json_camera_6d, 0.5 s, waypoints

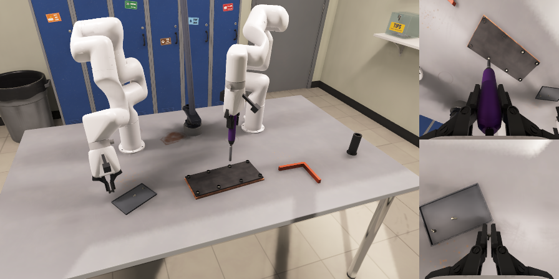R -380 178 1114, 21 97 10, -89 23 -39, 6. L 93 -75 1180, -2 85 53, -53 44 -72, 30. Camera 816, 2 -84 -54
{"right": {"position": [-0.380, 0.178, 1.114], "rotation": [0.401, 0.005, -0.916, -0.892, 0.227, -0.390], "gripper": 0.006}, "left": {"position": [0.093, -0.075, 1.180], "rotation": [0.850, 0.293, -0.439, -0.527, 0.444, -0.725], "gripper": 0.030}}

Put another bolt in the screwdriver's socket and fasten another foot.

{"right": {"position": [-0.466, 0.175, 1.080], "rotation": [0.495, 0.008, -0.869, -0.838, 0.266, -0.475], "gripper": 0.000}, "left": {"position": [0.093, -0.076, 1.179], "rotation": [0.850, 0.292, -0.439, -0.527, 0.444, -0.725], "gripper": 0.000}}
